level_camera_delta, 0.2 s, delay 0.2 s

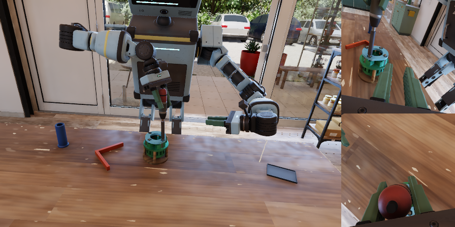R -5 341 777, 37 86 -33, -67 1 -74, 32. L 179 406 785, -89 20 40, 40 -3 91, 18. Base. Camera 609, 2 44 90, 100 -5 0

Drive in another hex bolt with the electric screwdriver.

R499508500500500500469 L500500500 B500500500
